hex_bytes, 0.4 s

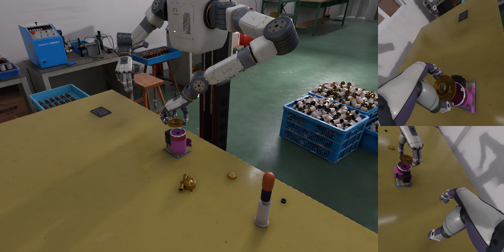R -288 467 1195, 7 100 -1, -1 -1 -100, 85, tips 15 -3 125, 24 97 125, 6 97 125, -10 40 66, -21 39 59. L -71 552 987, -3 100 1, 98 3 -18, 66, tips 15 -6 124, 23 -87 125, 6 -87 125, -10 -43 56, -22 -42 51. Base. Camera 712, -1 50 86, 100 2 0

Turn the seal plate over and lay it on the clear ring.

7F07FB82382373876C1CE80080080080080080080080080080080080080080080082E85C89A7AC803871766800800800800800800800800800800800800800800800800800800
